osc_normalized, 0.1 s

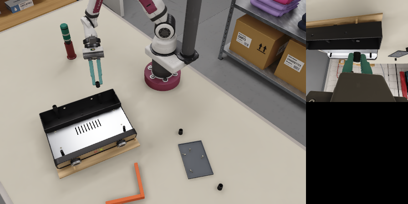R 310 -58 138, 39 66 -64, -86 51 0, 16. Camera 692 695 970, -44 -48 -76, -75 66 1

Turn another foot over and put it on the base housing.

[0.005, 0.013, -0.034, 0.000, 0.000, 0.000, 0.75]
